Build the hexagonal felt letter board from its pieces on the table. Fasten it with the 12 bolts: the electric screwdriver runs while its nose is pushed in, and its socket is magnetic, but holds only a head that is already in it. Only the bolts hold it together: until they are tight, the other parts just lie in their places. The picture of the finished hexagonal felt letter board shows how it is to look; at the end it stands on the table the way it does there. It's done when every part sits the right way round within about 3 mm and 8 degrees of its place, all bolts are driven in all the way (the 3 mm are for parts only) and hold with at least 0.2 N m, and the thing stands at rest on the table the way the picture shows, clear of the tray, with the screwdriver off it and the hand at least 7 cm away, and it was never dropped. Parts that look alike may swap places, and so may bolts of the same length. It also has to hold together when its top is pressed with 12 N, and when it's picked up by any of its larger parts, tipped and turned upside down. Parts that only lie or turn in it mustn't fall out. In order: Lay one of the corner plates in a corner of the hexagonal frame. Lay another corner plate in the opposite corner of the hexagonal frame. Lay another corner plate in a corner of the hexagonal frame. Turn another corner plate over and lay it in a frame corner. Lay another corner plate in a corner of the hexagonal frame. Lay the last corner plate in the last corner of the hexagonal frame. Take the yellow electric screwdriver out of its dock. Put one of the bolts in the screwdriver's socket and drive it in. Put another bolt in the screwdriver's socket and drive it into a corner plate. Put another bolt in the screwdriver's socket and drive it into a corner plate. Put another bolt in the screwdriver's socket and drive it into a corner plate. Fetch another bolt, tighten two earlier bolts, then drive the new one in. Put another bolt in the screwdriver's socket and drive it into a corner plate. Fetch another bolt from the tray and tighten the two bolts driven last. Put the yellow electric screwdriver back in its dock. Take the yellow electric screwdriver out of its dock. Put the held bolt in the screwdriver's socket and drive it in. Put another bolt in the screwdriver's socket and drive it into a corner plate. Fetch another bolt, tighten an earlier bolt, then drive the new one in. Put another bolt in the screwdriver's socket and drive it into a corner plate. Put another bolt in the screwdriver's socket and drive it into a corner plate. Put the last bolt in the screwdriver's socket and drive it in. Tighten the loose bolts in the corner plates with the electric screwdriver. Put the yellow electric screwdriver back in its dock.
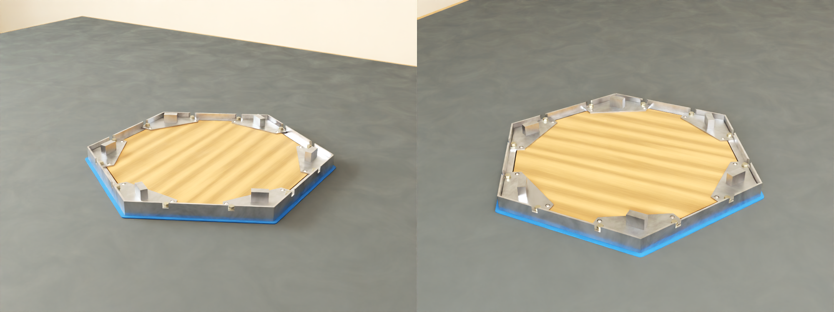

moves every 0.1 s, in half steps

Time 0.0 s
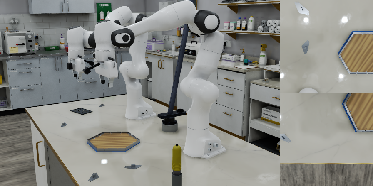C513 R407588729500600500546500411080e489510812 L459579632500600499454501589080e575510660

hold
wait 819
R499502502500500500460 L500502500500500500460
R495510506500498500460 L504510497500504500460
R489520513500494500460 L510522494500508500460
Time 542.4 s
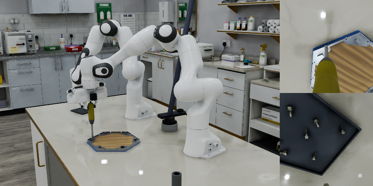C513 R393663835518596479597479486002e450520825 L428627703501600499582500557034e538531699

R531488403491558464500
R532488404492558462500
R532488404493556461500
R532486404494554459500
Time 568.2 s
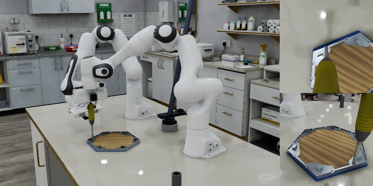C513 R425649737562526426423500436002e436528805 L428628703500600499582500557034e538531699

hold
hold
hold
hold
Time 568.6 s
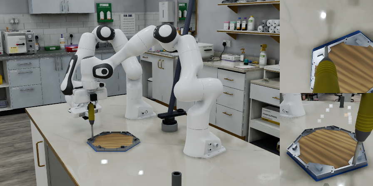C513 R425649737562526426423500436002e436528805 L428628703500600499582500557034e538531699

hold
hold
hold
L500500500
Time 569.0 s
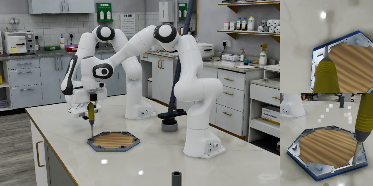C513 R425649737562526426423500436002e436528805 L428628703500600499582500557034e538531699

L500502500
L500506500
L500512500
L500508500
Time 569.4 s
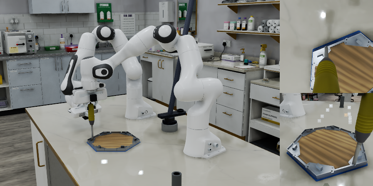C513 R425649737562526426423500436002e436528805 L428628703501600499582500557034e538531699

L502498501
L503496499
hold
L500498500
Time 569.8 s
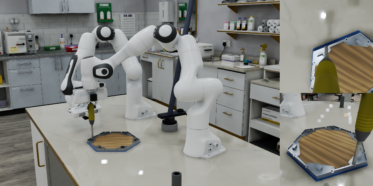C513 R425649737562526426423500436002e436528805 L428628703500600499582500557034e538531699

hold
hold
hold
hold
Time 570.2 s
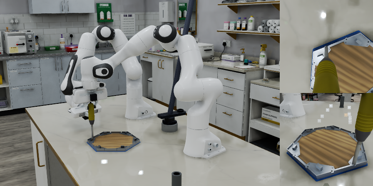C513 R425649737562526426423500436002e436528805 L428628703500600499582500557034e538531699

hold
hold
hold
hold
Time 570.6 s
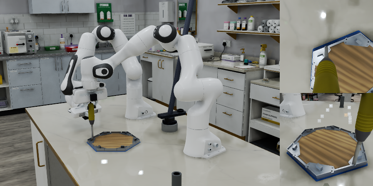C513 R425649737562526426423500436002e436528805 L428628703500600499582500557034e538531699

hold
hold
hold
hold
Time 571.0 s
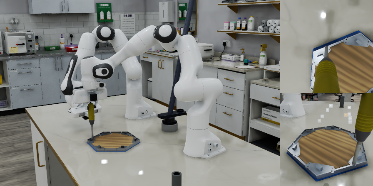C513 R425649737562526426423500436002e436528805 L428628703500600499582500557034e538531699

hold
hold
hold
hold
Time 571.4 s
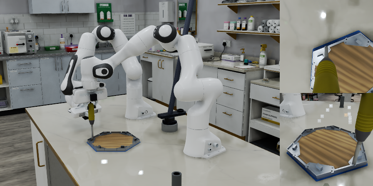C513 R425649737562526426423500436002e436528805 L428628703500600499582500557034e538531699

hold
hold
hold
hold
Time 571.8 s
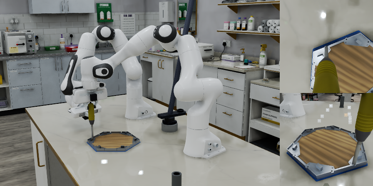C513 R425649737562526426423500436002e436528805 L428628703500600499582500557034e538531699

hold
hold
L500500500
L500502500
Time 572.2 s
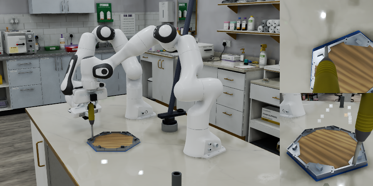C513 R425649737562526426423500436002e436528805 L428628703500600499582500557034e538531699

L500504500
L500510500
L500512500
L500504500
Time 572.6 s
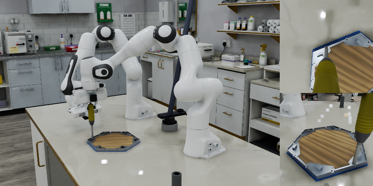C513 R425649737562526426423500436002e436528805 L428628703501600499582500557034e538531699

L502496501
L503496499
hold
L500498500
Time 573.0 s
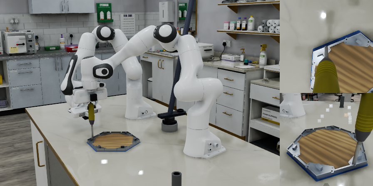C513 R425649737562526426423500436002e436528805 L428628703500600499582500557034e538531699

hold
hold
hold
hold
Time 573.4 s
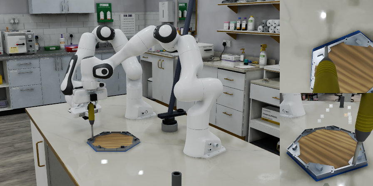C513 R425649737562526426423500436002e436528805 L428628703500600499582500557034e538531699

hold
hold
hold
hold
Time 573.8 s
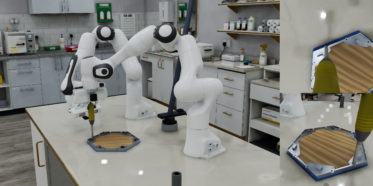C513 R425649737562526426423500436002e436528805 L428628703500600499582500557034e538531699

hold
hold
hold
hold
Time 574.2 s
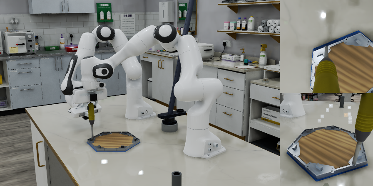C513 R425649737562526426423500436002e436528805 L428628703500600499582500557034e538531699

hold
hold
hold
hold
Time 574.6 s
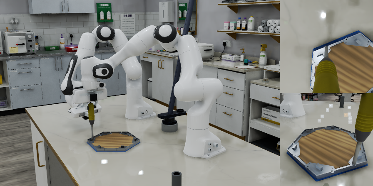C513 R425649737562526426423500436002e436528805 L428628703500600499582500557034e538531699

hold
hold
hold
hold
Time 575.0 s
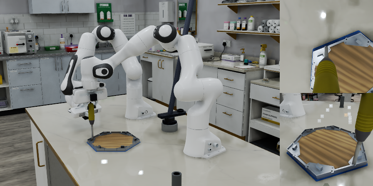C513 R425649737562526426423500436002e436528805 L428628703500600499582500557034e538531699

hold
hold
L500500500
L500502500
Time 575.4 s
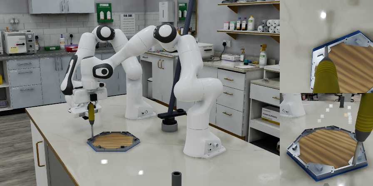C513 R425649737562526426423500436002e436528805 L428628703500600499582500557034e538531699

L500506500
L500510500
hold
L503502499
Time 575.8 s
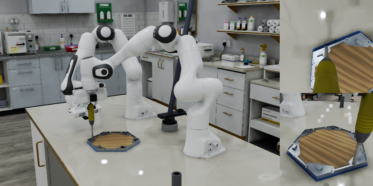C513 R425649737562526426423500436002e436528805 L428628703501600499582500557034e538531699

L503496499
hold
L500498500
hold
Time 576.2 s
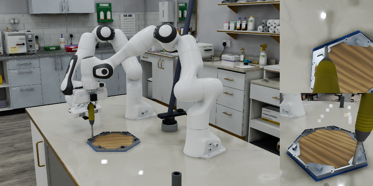C513 R425649737562526426423500436002e436528805 L428628703500600499582500557034e538531699

hold
hold
hold
hold
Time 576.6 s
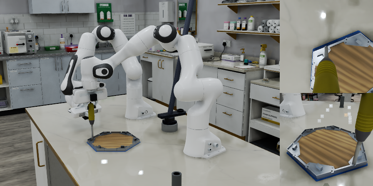C513 R425649737562526426423500436002e436528805 L428628703500600499582500557034e538531699

hold
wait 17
L500500500
L500504500
L500508500
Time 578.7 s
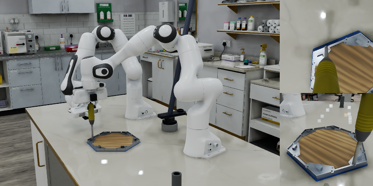C513 R425649737562526426423500436002e436528805 L428628703500600499582500557034e538531699

L502512501
L503506499
L503498499
L501496498
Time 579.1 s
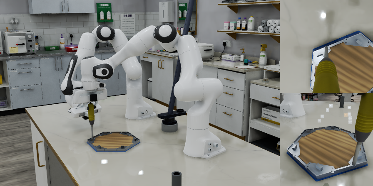C513 R425649737562526426423500436002e436528805 L428628703500600499582500557034e538531699

hold
L500498500
hold
hold
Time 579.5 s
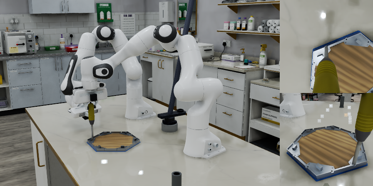C513 R425649737562526426423500436002e436528805 L428628703500600499582500557034e538531699

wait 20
L500500500
L500502500
L500506500
L500510500
L500512500
L502508501
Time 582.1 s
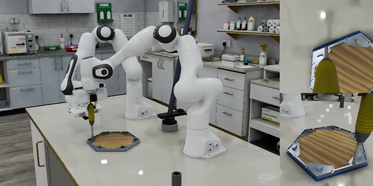C513 R425649737562526426423500436002e436528805 L428628703501600499582500558034e538531699

L502502501
L502496501
L500496500
L500498500
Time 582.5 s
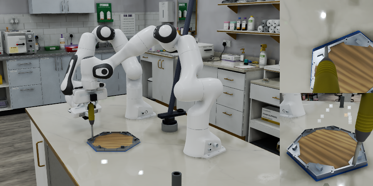C513 R425649737562526426423500436002e436528805 L428628703500600499582500557034e538531699

hold
hold
hold
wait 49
L500496500
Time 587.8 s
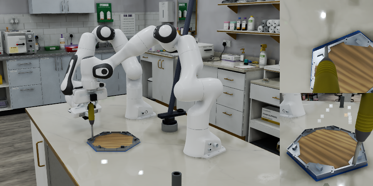C513 R425649737562526426423500436002e436528805 L428628703500600499582500557034e538531699

L501494498
L500486500
L500476500
L499472502
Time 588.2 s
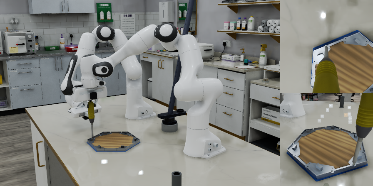C513 R425649737562526426423500436002e436528805 L428625703500600499582500557034e539530698

L497474501
L499478502
L499482502
L499490502
